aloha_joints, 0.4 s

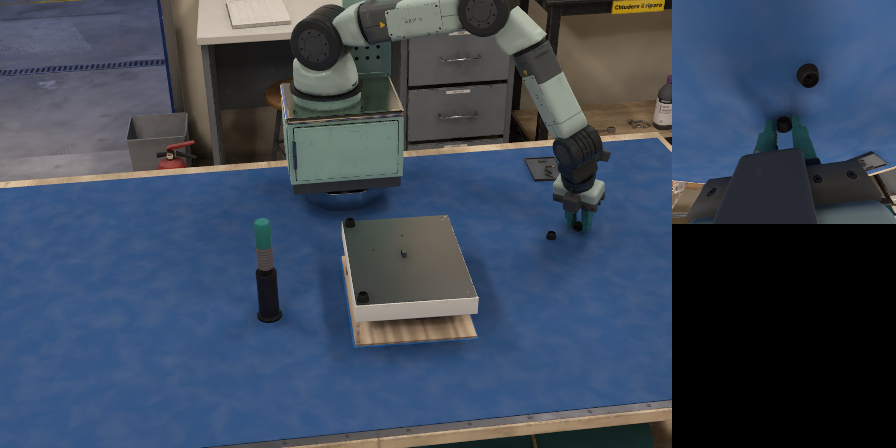R joints -61 68 -6 79 42 37 66, 255 485 18, -23 21 -95, -68 -74 0, 24. Camera 1823 -196 1024, -85 8 -52, 11 99 -3
[-1.057, 1.189, -0.105, 1.387, 0.730, 0.639, 1.148, 0.26]

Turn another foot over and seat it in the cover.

[-0.798, 1.245, 0.124, 1.377, 0.833, 0.706, 0.879, 0.26]
